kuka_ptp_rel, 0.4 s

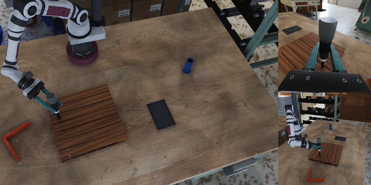R joints 57 45 107 49 90 3, 394 -187 169, 74 59 -33, 62 -78 -1, 29. Camera 1003 -117 1210, -47 24 -85, 32 94 8

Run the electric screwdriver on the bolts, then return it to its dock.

PTP_REL {A1 0.03, A2 -0.87, A3 0.16, A4 -0.29, A5 0.24, A6 0.60}
GRIP(0.4)
